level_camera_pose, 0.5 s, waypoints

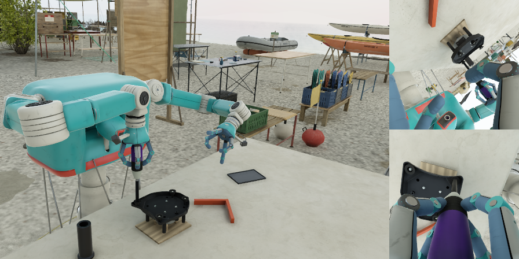R -162 442 959, 2 100 -1, -26 1 96, 28, tips 0 -22 120, 20 0 119, 0 19 119, -21 0 119. L 97 484 1202, -51 57 -65, 79 0 -61, 40, tips 0 27 111, 96 0 108, 0 -27 111, -94 0 111. Base. Camera 675, 1 32 95, 100 -5 0
R460611490502600499474501596028t500500500i500500500m500500500r500500500 L524621550449557435579500439040t500500500i500500500m500500500r500500500 B500500500

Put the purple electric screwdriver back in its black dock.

R455602485502600499464501593013t500524485i466499476m500467476r534499475 L524621550449557435579501439039r497500497
